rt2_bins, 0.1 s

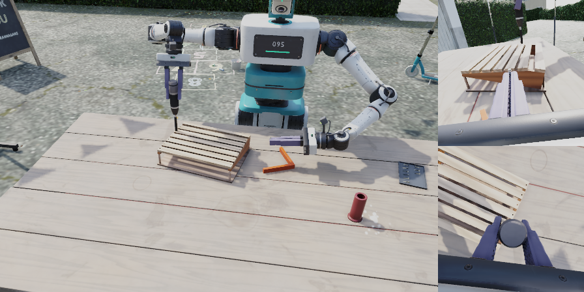R 381 -398 240, 34 2 -94, 7 -100 1, 36. L 435 11 100, 0 -99 -12, -100 0 0, 2. Base. Camera 1634 -20 875, -82 -13 -56, -15 99 0

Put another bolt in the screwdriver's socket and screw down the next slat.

0 128 128 130 128 128 128 215 128 128 128 128 128 128 255 128 128 128
